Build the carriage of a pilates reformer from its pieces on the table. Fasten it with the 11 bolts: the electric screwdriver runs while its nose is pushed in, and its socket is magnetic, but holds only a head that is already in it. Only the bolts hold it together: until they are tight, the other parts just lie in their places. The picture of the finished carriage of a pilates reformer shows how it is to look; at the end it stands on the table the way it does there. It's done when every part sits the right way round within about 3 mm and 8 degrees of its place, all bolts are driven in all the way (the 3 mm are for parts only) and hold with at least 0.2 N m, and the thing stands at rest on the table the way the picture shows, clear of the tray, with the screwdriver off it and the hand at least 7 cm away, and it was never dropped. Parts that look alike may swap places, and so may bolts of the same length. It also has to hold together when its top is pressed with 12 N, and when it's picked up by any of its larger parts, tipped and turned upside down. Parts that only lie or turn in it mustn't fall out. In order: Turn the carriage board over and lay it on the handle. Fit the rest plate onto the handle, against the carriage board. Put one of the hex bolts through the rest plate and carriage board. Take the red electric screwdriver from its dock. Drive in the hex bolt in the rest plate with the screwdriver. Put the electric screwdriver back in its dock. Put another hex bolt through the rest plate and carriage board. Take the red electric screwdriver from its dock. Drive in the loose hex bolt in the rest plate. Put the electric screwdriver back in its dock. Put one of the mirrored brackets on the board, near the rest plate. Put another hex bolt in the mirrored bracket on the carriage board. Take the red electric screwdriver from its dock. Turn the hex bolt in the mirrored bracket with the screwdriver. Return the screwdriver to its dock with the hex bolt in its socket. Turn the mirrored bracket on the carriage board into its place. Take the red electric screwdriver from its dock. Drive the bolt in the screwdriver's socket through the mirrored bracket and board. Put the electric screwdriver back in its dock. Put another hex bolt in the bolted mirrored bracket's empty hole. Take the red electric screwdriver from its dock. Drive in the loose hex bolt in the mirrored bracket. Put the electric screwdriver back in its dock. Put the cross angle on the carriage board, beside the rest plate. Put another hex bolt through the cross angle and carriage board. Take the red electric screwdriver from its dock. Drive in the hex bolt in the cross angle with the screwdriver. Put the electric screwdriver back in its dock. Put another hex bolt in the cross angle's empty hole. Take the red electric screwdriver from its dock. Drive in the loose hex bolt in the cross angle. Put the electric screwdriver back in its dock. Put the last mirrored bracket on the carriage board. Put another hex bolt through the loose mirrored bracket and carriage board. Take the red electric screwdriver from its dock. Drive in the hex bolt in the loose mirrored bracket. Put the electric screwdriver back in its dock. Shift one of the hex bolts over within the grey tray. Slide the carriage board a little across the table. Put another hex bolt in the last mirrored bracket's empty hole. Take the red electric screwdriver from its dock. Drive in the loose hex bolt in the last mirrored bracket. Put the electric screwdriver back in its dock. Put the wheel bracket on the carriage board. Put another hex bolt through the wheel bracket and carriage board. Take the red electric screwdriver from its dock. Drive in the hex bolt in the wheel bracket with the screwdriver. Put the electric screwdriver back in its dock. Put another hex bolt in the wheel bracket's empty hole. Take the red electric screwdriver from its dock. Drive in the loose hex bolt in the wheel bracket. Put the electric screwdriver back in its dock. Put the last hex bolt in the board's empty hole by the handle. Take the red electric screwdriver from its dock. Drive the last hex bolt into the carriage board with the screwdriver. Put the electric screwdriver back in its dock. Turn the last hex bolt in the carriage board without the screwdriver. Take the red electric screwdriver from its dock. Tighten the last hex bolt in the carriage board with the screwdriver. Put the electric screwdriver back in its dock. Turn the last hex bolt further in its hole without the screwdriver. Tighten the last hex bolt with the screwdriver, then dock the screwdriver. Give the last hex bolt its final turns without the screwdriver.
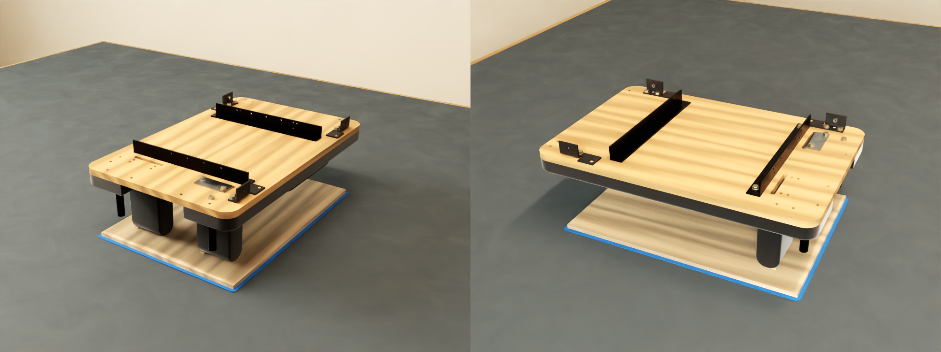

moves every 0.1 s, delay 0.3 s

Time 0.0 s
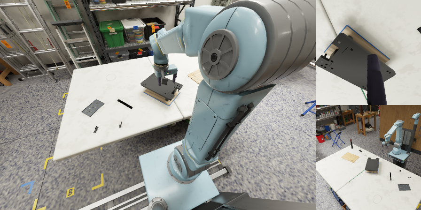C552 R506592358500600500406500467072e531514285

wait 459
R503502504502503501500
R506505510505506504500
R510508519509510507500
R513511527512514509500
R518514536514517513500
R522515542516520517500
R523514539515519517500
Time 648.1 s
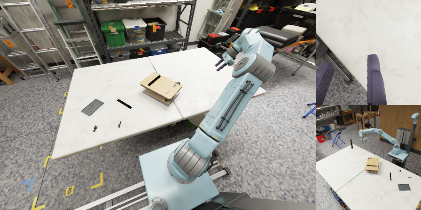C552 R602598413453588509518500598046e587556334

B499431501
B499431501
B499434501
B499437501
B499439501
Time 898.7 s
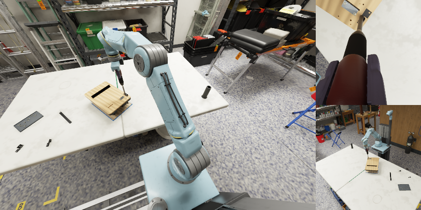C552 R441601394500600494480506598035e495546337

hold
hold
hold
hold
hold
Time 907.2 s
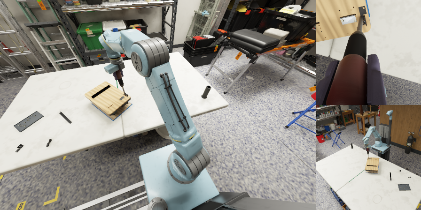C552 R444602391500600499560501580035e495540329

hold
R497517498503499496500
R496518497
R496518496504500496500
R496519496504500495500
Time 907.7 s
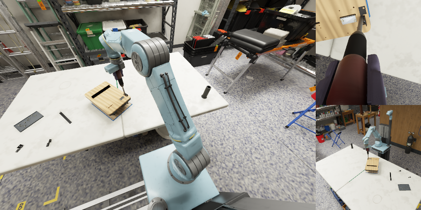C552 R444602391499600499560501580035e495540330

R496519497504500495500
hold
R496519498
hold
hold
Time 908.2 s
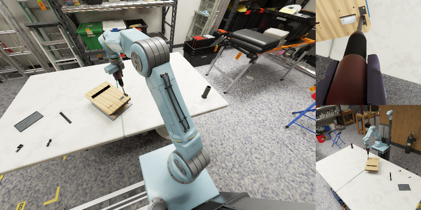C552 R444602390500600501560499580035e495539328

hold
hold
hold
hold
R495520497504499495500
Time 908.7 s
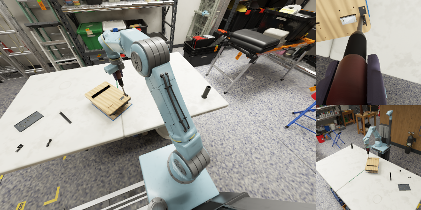C552 R444602390500600501560499580035e495539328

hold
R495520496505500494500
R495521496
R495521497
hold
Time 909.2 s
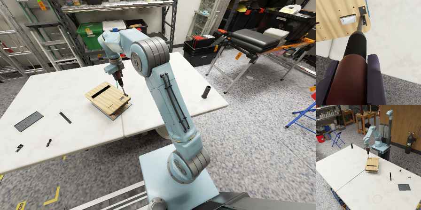C552 R444602390500600501560499580035e495539328

hold
hold
hold
hold
hold
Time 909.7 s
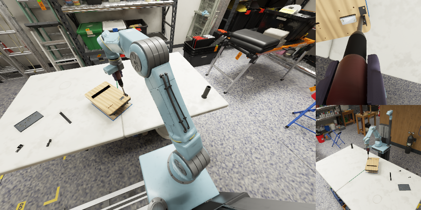C552 R443602390501600502560498580035e495539328

hold
hold
R495521497
R495521496505499494500
R495521495506499493500
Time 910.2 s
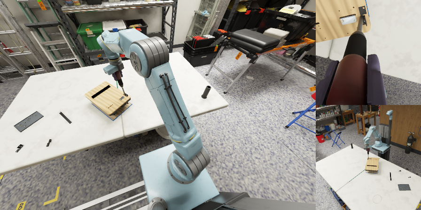C552 R443602390501600502560498580035e495539328

R495522495
R496522496505500494500
hold
hold
hold
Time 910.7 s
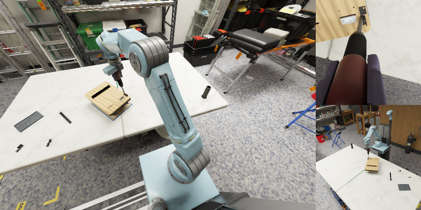C552 R443602389502600504560496580035e494538327

hold
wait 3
R495522497
R495522496505500493500
R494522496506500493500
R494522496
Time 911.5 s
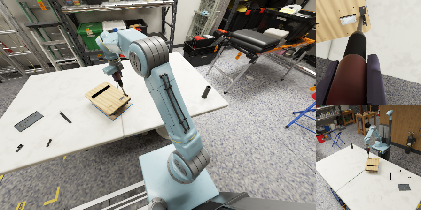C552 R443602389502600504560496580035e494538326

R494522496506500493500
hold
hold
hold
hold
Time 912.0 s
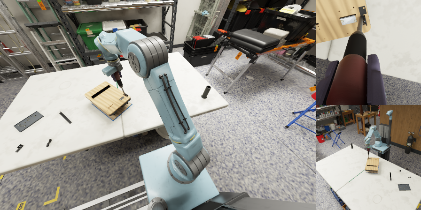C552 R442602388503600506560493580035e494538326

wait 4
R494523497
R494523496506499493500
R493523495
R494523496506500492500
R494523496506500493500
R494523496506500493500
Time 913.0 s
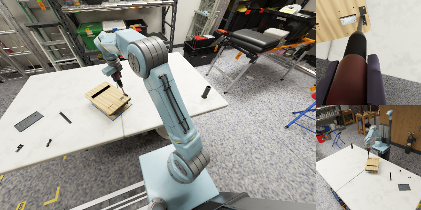C552 R442602388503600506560493580035e493538325

hold
hold
hold
hold
hold
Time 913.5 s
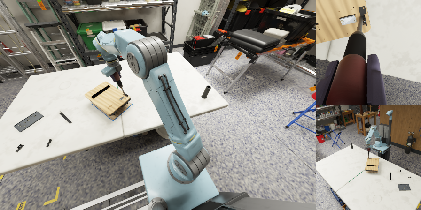C552 R442602387504600507560492580035e493538325

hold
hold
hold
hold
hold
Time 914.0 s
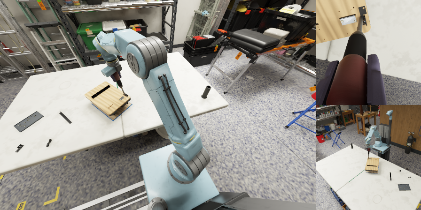C552 R442602387504600507560492580035e493538325

hold
hold
hold
hold
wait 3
R495522497
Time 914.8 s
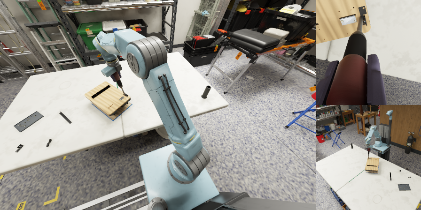C552 R442602388504600507560492580035e493538325

R497521500503499495500
R499519502501499496500
R500516502500500497500
R500514502500500498500
R500512503499500498500
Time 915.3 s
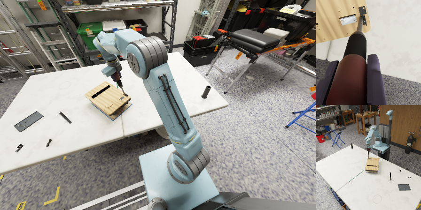C552 R442602388503600506560493580035e493538325

R500510503499500499500
R500509503498500499500
R501508504498500500500
R499507502
hold
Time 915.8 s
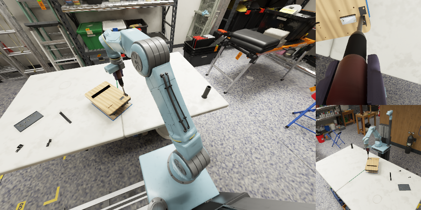C552 R444602391499600499560501580035e496539329

hold
hold
hold
hold
hold
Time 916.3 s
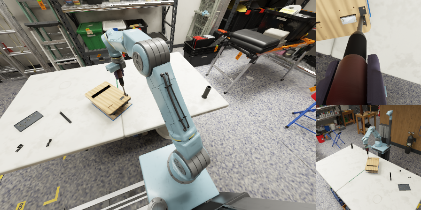C552 R445602392498600496560504580035e496540331

hold
R499505499
R499504499
R499502500
R499501499e500501501
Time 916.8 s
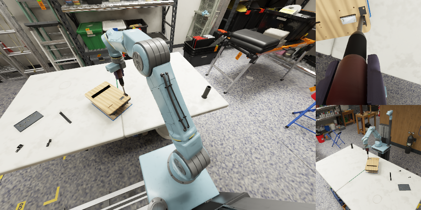C552 R445602392498600496560504580035e496540331

R498499499
R499498500
R499499500
hold
hold
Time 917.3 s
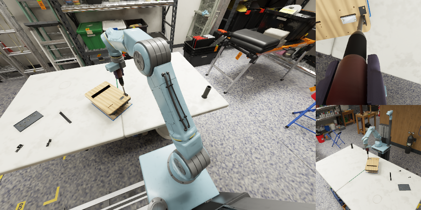C552 R445601392498600497560504580034e497540331

R499500500
hold
hold
hold
hold
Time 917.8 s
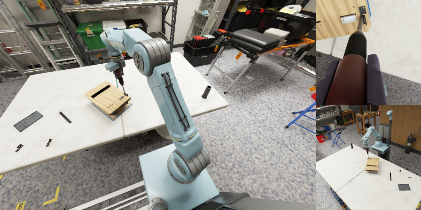C552 R445600392498600496560504580035e497540331

hold
hold
hold
hold
hold
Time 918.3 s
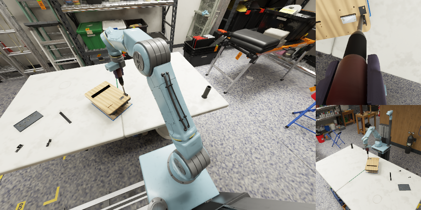C552 R445600392498600496560504580035e497540331

hold
hold
hold
hold
hold
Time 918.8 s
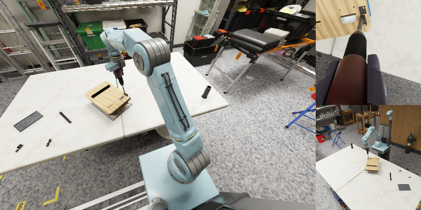C552 R445600392498600496560504580035e497540331

hold
hold
hold
hold
hold
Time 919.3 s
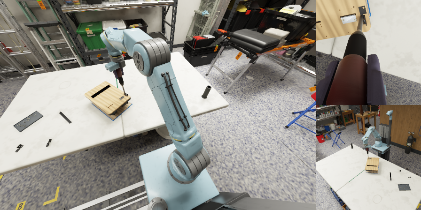C552 R445600392498600496560504580035e497540331

hold
hold
hold
hold
hold
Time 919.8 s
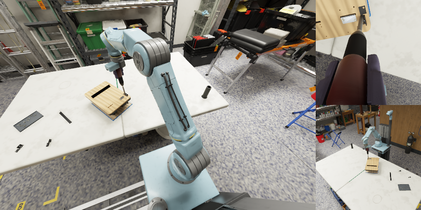C552 R445600392499600496560504580035e497540331

hold
hold
hold
hold
hold
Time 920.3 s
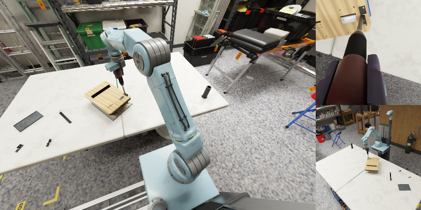C552 R445600392498600496560504580035e497540331

hold
hold
hold
hold
hold
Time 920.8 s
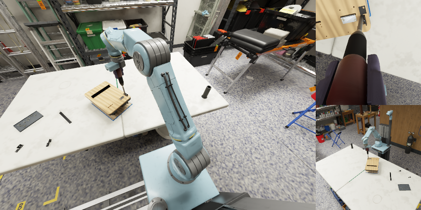C552 R445600392498600496560504580035e497541331

hold
hold
hold
hold
hold
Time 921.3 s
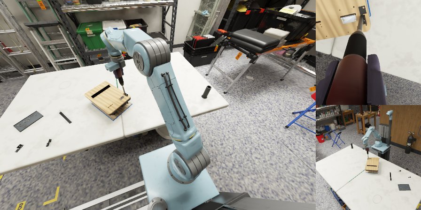C552 R445600392498600496560504580035e497540331

hold
hold
hold
hold
hold
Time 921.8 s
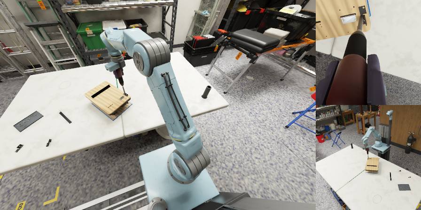C552 R445600392498600496560504580035e497541331

R500500500501500499500
R500500501500500500500
R500501501
R501501501500500500500
R501501501500500500500
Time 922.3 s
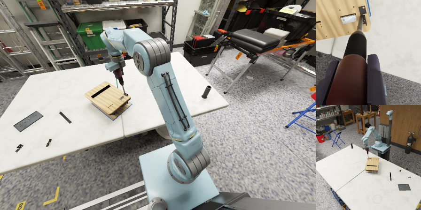C552 R445600392498600496560504580035e497541331

R500500501500500500500
R500500500
hold
hold
hold
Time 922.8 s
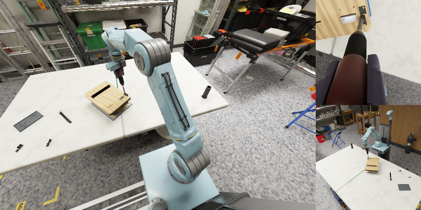C552 R445601393497600495560506580035e497541332

hold
hold
hold
hold
hold
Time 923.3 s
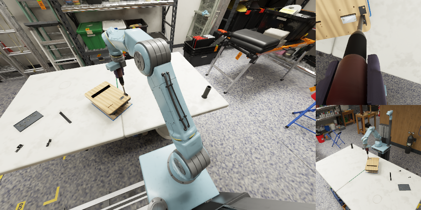C552 R445601393497600495560506580035e497541332

hold
hold
hold
hold
hold
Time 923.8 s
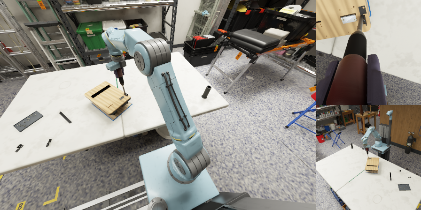C552 R445601393497600495560506580035e497541332

hold
hold
hold
hold
hold
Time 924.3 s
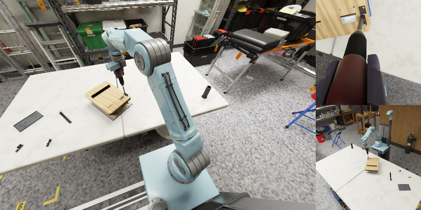C552 R445601393497600495560506580035e497541332

hold
R501501498500513499500
R503501496499535498500
R504500494499541497500
R503501496499529498500
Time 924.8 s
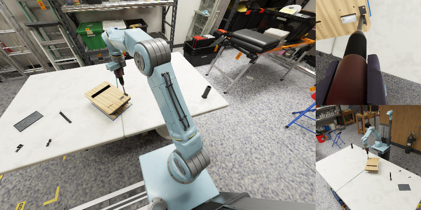C552 R445601393497600495560506580035e497541332

R502501497499519499500
R501501497499515499500
R501501497500514499500
R501501498499514499500e487499490
R500502498499514499500e477502484
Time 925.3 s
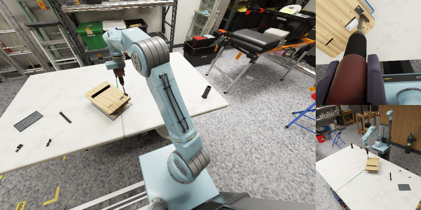C552 R447601391497600495593505537035e496539328

R500502497500514498500e474504482
R500501497500514498500e473506482
R500501498499515498500e471508483
R500501497499516498500e469512483
R500501497500517498500e469515484
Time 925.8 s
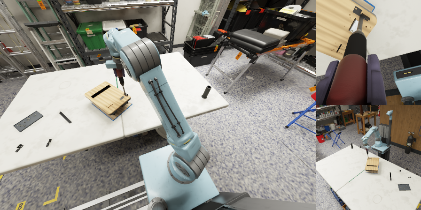C552 R447601390496600494599504511035e488539322

R500501497500517498500e470518486
R499501498500517498500e470520488
R499501498500516498500e471521490
R499501498500518497500e470526491
R499501498500522497500e467534493
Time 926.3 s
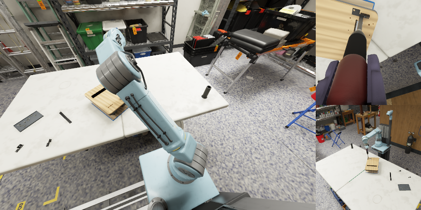C552 R448601388495600494598503480035e473545314

R499501497500525497500e468540496
R499501497500526497500
R499501498500524497500
R499501499500515497500
hold
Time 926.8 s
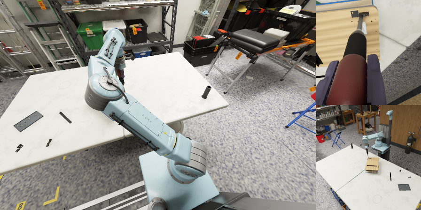C552 R447600387495600493584501445035e457560310

hold
hold
hold
hold
hold
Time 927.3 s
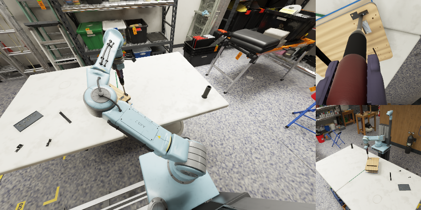C552 R446600386495600494569499427035e452570311

hold
hold
hold
hold
hold
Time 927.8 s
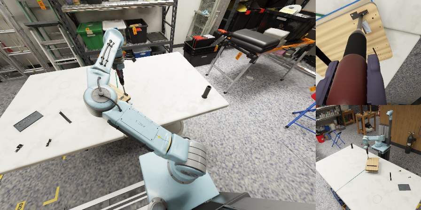C552 R446600386495600493569499427035e452570311

hold
hold
hold
hold
hold
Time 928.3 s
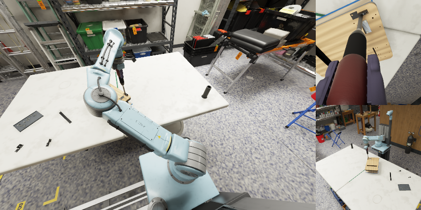C552 R446600386495600494569499427035e452570311

hold
hold
hold
hold
hold
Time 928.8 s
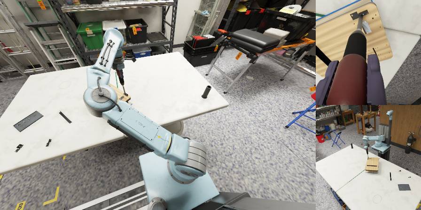C552 R446600386495600494569499427035e452570311

hold
hold
hold
hold
hold
